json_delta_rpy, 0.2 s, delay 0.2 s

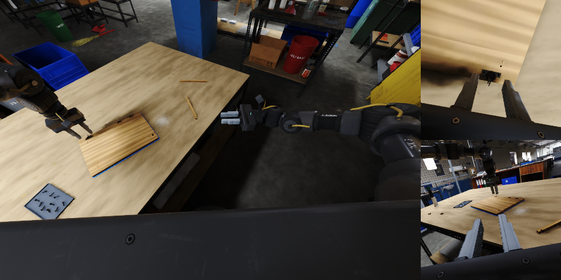R 516 -80 136, 1 100 0, 100 -1 0, 26. L 532 571 45, 0 0 -100, -60 80 0, 38. Base. Camera 120 -3 581, 54 -3 -84, -5 -100 0

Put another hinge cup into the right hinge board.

{"left": {"position": {"x": -0.2, "y": 0.1, "z": 1.9}, "grip": 0.37}}
